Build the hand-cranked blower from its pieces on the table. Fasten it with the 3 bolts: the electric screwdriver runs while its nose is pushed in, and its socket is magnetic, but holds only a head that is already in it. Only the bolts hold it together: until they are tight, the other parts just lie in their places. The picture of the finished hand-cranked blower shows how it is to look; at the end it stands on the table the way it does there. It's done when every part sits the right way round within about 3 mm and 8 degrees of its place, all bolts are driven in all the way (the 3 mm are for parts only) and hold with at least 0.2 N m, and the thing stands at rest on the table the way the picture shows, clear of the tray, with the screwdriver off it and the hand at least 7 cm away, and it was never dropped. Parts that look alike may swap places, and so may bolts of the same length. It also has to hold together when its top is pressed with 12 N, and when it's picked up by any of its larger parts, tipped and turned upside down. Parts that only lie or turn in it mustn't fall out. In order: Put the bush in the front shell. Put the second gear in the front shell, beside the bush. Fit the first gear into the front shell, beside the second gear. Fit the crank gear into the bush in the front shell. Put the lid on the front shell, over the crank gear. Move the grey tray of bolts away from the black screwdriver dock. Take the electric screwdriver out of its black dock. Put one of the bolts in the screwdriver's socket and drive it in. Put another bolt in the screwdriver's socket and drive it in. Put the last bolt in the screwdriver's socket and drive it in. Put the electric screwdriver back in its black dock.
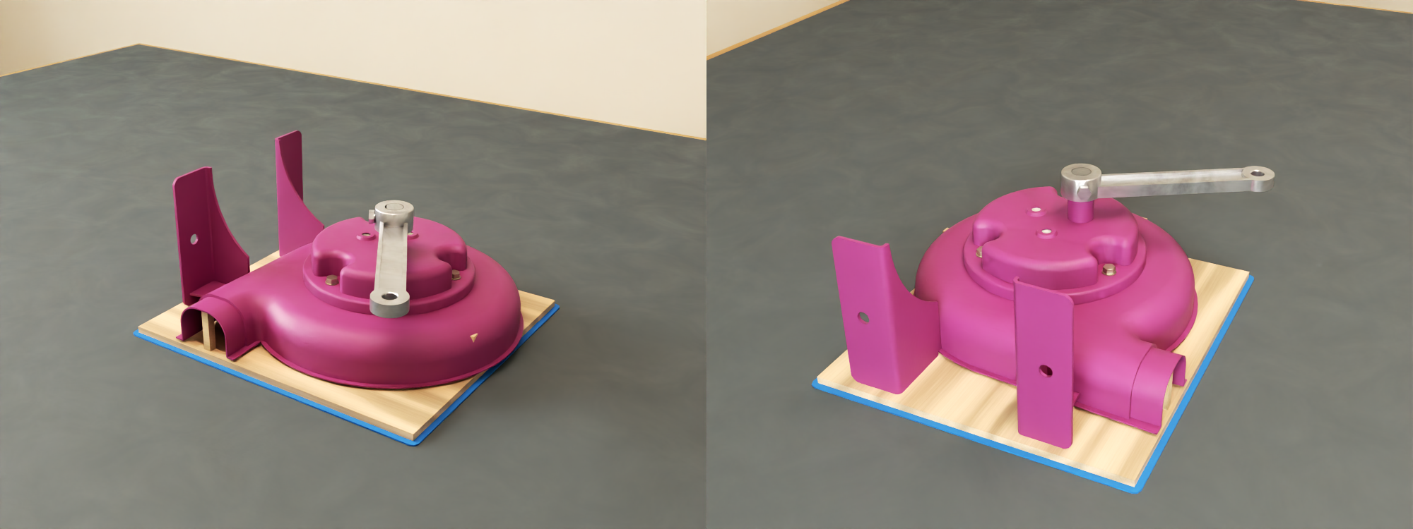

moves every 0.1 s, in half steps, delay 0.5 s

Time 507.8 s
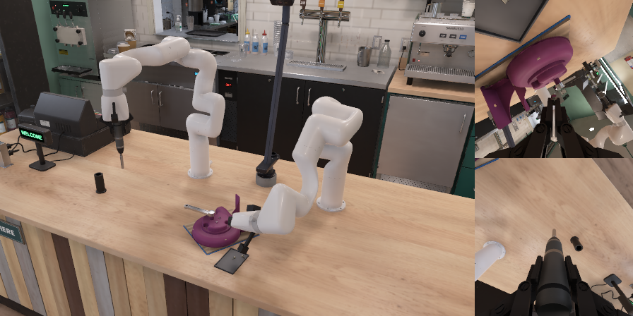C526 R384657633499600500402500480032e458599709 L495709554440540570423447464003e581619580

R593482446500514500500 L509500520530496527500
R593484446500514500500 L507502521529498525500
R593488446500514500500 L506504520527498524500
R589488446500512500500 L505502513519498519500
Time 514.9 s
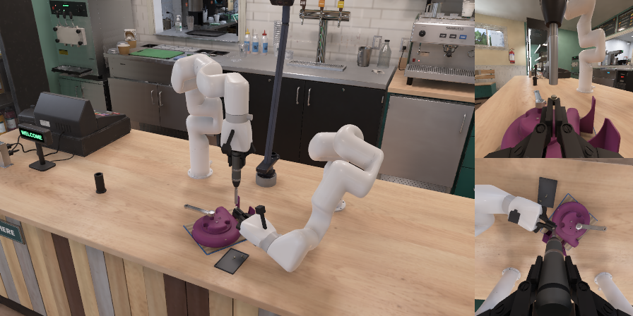C526 R499658565500600501407499537032e458607662 L499707565433474569572500570003e595640559

hold
hold
hold
hold
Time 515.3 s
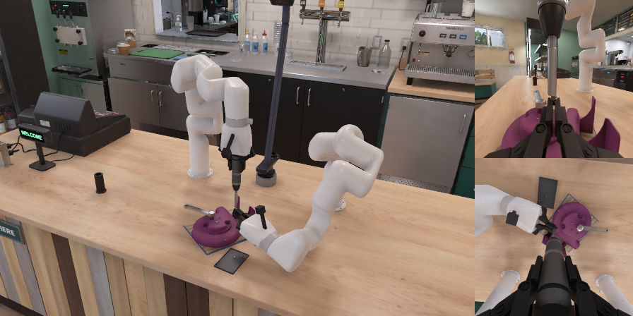C526 R498660565500600501407500537032e458607663 L499707565433474569572500570003e595640559

hold
R500498500
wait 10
R501498502
R502498504
hold
hold
hold
hold
hold
hold
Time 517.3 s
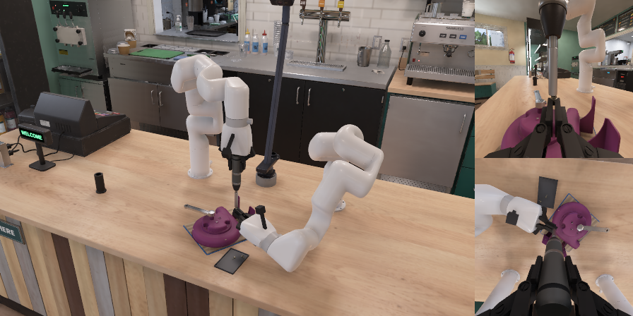C526 R499660565500600501407499537032e458607663 L499707565433474569572500570003e595640559

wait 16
R500502500
R500504500
R500504500
L500498500
hold
hold
hold
hold
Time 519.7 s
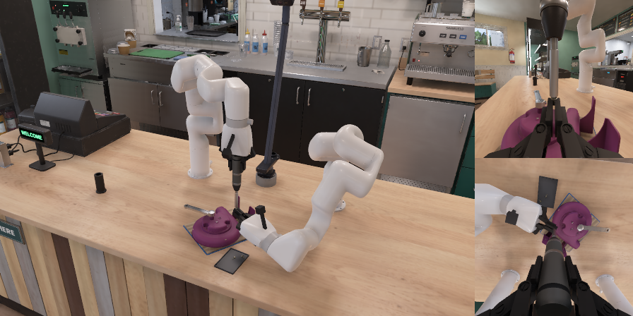C526 R499661565500600501407500537032e458607663 L499708565432475569572500570003e595640559

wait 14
R500500500500506500500
R500500500500518500500
R500500500500528500500
R500500500500532500500
R500500500500534500500
R502498499500534500500
R504496498500532500500
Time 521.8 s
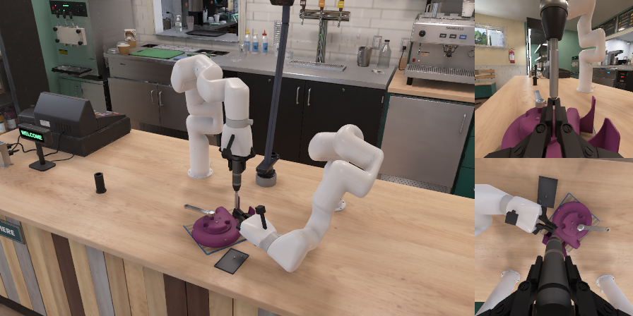C526 R499661565500600501409500541032e458607663 L499707565433475569572500570003e595640560

R504496498500532500500
R502496499500534500500
R503496501499532498500
R501498502499528498500
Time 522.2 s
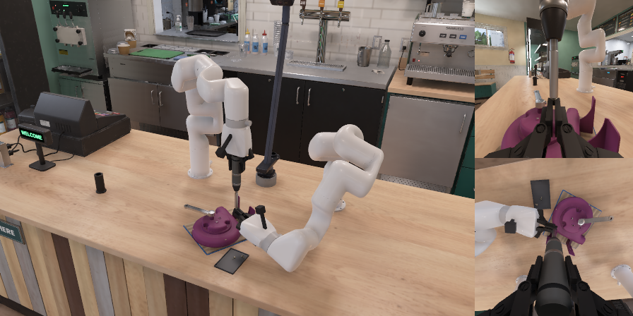C526 R499661565500600501421499562032e459607663 L499707565433475569572500570003e595640560

R498496501
R498496501502504499500
hold
hold
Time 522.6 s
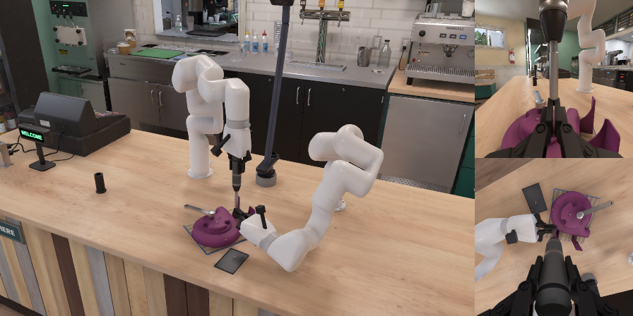C526 R499661565499600501439499579032e460607663 L499707565433474569572500570002e595640560

hold
hold
hold
hold
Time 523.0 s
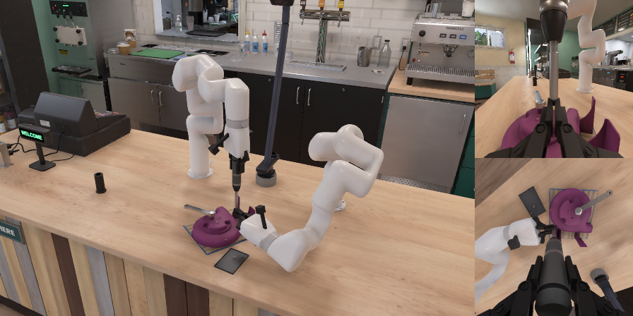C526 R499661565500600501447499585032e459607663 L499707565433474569572500570003e595640560

hold
R500496500500500500500
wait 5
L500502500500500500514
L500502500500500500503
hold
hold
hold
hold
R500500500
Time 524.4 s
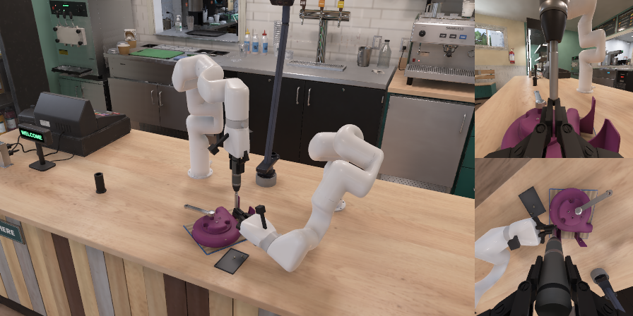C526 R499661565500600501447499585032e459607663 L499707565433474569572500570003e595640559

hold
hold
hold
hold
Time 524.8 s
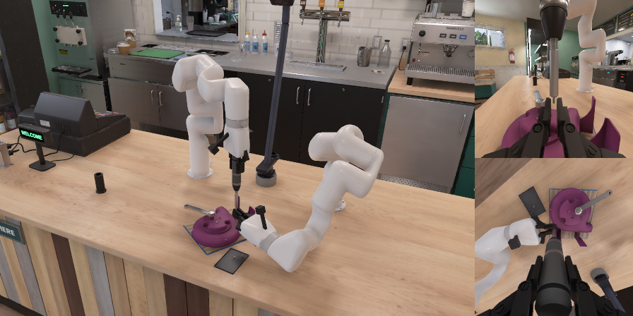C526 R499661565500600501447499585032e459607663 L499707565433474569572500570008e595640559

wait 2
L502502499
L503508496
L509514491
L517516484
L524518476
L500500500500500500500
